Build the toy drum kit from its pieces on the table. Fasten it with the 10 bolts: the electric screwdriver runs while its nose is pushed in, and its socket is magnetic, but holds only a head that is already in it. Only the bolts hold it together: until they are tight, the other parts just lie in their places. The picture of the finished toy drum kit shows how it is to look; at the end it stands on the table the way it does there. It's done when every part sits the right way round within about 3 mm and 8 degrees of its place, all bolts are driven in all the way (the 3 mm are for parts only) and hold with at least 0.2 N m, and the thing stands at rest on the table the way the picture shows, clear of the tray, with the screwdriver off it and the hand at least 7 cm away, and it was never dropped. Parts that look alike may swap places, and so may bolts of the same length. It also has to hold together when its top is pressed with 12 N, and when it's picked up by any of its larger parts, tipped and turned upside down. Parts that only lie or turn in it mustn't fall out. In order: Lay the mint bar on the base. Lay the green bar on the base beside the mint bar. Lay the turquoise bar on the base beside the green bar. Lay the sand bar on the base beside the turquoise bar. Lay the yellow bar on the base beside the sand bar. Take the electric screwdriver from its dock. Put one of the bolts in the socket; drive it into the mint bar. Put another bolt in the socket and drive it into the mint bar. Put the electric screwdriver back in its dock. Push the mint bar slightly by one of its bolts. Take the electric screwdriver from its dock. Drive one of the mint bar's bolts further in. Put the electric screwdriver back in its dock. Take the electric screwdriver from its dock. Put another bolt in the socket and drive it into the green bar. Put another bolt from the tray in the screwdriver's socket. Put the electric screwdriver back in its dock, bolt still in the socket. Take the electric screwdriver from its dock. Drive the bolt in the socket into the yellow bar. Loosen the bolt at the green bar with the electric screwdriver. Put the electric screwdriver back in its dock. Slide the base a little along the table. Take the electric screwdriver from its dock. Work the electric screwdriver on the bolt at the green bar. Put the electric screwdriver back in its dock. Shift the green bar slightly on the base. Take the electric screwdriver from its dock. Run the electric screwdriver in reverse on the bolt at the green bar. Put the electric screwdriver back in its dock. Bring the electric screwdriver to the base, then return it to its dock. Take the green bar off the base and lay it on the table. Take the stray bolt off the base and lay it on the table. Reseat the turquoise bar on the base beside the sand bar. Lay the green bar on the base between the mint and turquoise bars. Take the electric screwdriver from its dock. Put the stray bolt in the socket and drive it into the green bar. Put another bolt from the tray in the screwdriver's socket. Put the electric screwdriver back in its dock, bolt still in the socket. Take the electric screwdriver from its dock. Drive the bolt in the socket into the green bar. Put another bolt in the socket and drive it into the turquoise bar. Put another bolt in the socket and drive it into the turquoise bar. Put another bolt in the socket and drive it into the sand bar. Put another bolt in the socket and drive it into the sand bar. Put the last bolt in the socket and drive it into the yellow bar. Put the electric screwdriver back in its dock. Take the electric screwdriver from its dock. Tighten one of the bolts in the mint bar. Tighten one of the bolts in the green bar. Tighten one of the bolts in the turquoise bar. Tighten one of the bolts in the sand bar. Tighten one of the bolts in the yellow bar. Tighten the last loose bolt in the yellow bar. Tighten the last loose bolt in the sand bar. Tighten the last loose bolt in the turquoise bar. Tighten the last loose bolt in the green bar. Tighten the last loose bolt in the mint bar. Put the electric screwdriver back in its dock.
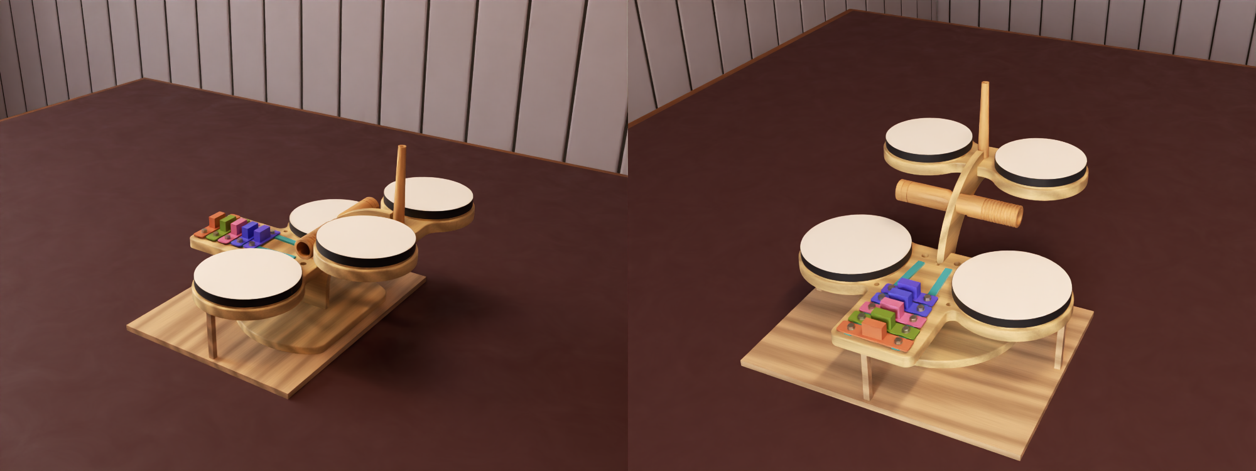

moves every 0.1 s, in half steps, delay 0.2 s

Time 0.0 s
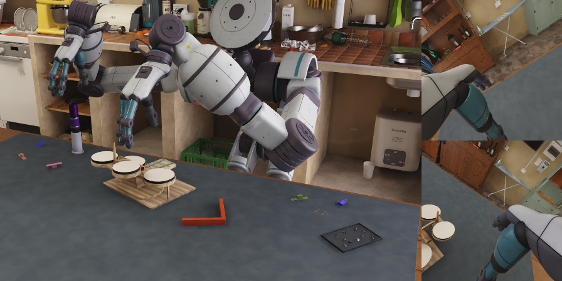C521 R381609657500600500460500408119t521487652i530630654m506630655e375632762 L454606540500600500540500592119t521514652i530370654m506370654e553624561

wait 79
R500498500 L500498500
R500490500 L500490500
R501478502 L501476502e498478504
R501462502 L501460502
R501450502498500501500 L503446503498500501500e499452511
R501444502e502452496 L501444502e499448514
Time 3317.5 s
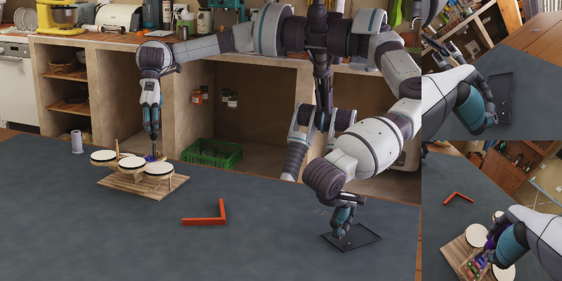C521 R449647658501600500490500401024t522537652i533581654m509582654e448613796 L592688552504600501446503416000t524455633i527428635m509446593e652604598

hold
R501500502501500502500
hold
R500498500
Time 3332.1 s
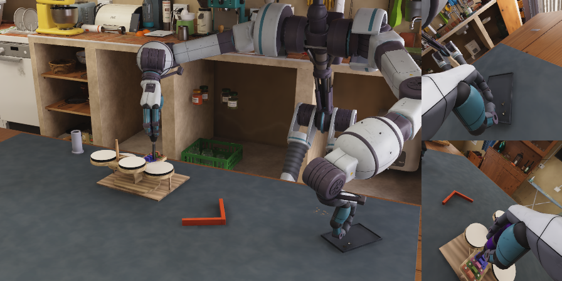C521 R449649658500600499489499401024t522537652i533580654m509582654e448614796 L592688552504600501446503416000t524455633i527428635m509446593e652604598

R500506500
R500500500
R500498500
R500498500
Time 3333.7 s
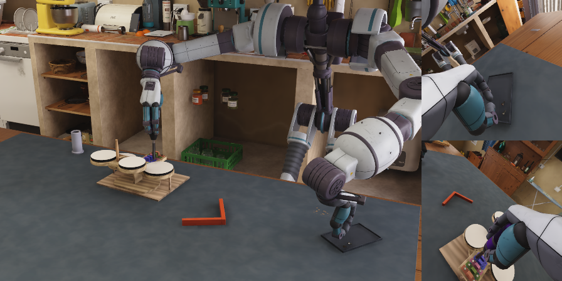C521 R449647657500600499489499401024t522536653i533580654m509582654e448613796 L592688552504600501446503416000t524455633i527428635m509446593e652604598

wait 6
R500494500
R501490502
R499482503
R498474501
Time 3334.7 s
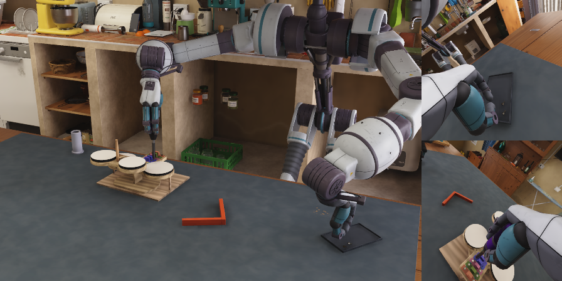C521 R449646657500600499489499401024t522536653i533580654m509582654e448613796 L592688552504600501446503416000t524455633i527428635m509446593e652604598

R500474500
R503480501
hold
R500494500
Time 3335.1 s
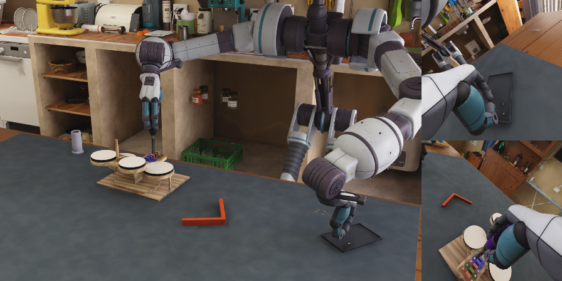C521 R449642658500600499489499401024t522536653i533580654m509582654e447612795 L592688552504600501446503416000t524455633i527428635m509446593e652604598

hold
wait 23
L502502499
L508504495
L515510491500498500500
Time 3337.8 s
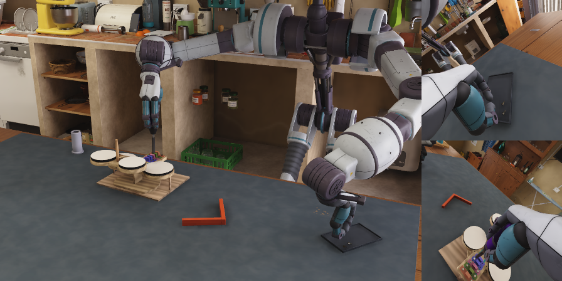C521 R449641658500600499489499401024t522536653i533580654m509582654e447612795 L592689552504600501446503416000t524455633i527428635m509446593e652604598

L524516485500494500500
L525522484
L519522488e504504500
L508520495498498501500
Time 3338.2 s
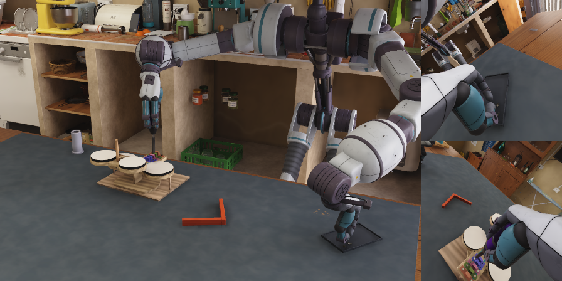C521 R449641658500600499489499401024t522536653i533580654m509582654e447612795 L596692549504600501448503414000t524455633i527428635m509446593e653605598

L504514500
L503508501
L500504500
hold
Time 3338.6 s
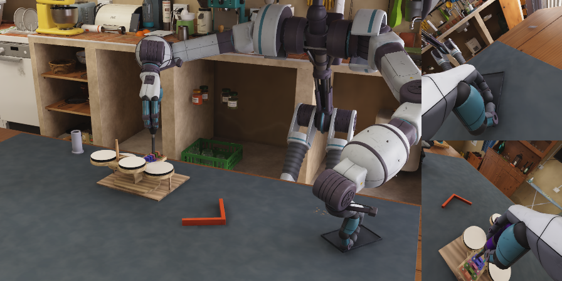C521 R449641658500600499489499401024t522536653i533580654m509582654e447612795 L597695549504600500449502414000t524455633i527428635m509446593e653606598

hold
hold
hold
hold
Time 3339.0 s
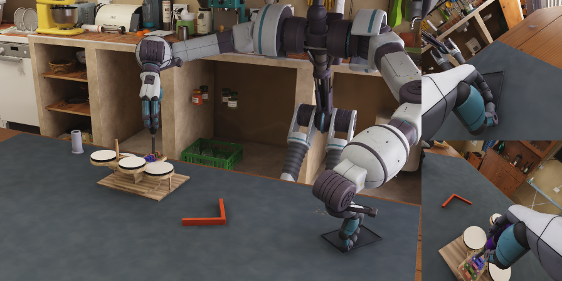C521 R449641658500600499489499401024t522536653i533580654m509582654e447612795 L597695548504600500449502414000t524455633i527428635m509446593e653606598

hold
hold
L501504502
hold
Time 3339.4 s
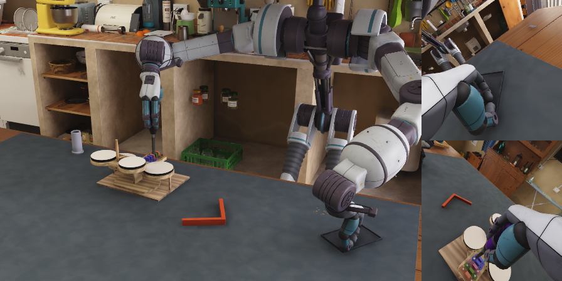C521 R449641658500600499489499401024t522536653i533580654m509582654e447612795 L597695548504600500449502414000t524455633i527428635m509446593e653606598

hold
Lt500500501
hold
Li500500501
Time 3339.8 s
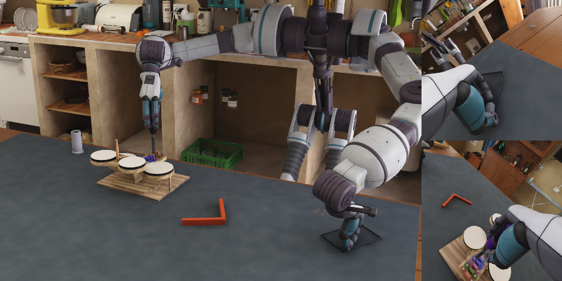C521 R449641658500600499489499401024t522536653i533580654m509582654e447612795 L597695549504600500449502414000t524455633i527428635m509446593e653607598

Lt500501501
hold
Li499499501
hold
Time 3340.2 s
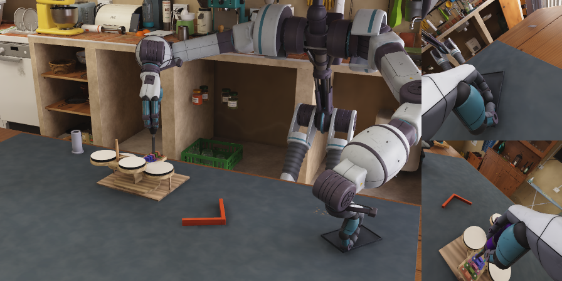C521 R449641658500600499489499401024t522536653i533580654m509582654e447612795 L597695549504600500449502414000t524455633i527429635m509446593e653606598

L501502497
hold
hold
Lt500501500
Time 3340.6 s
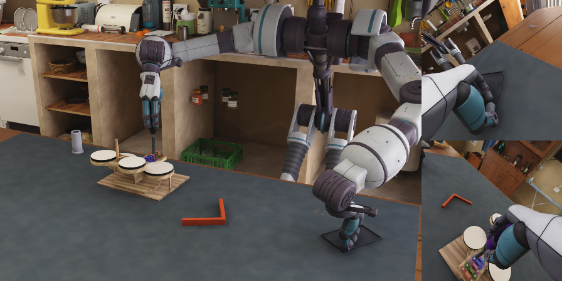C521 R449641658500600499489499401024t522536653i533580654m509582654e447612795 L597695548504600500449502414000t524455634i527428635m509446593e653606598

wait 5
Lt500497500i500503500
Lt500495500i501505500
Lt500495500
Lt500496500i501504500
